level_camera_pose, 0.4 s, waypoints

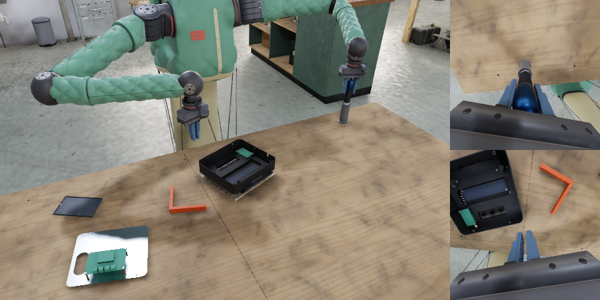R -128 710 1120, 0 100 0, -73 0 -68, 7. L 565 745 1548, -1 100 0, -100 -1 -5, 34. Camera 913, -1 57 82, 100 2 0
R468677530500600500427500432007 L641686637499600500400499495034

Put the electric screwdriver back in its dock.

R468677530500600500427500432009 L641686637500600501400500495060
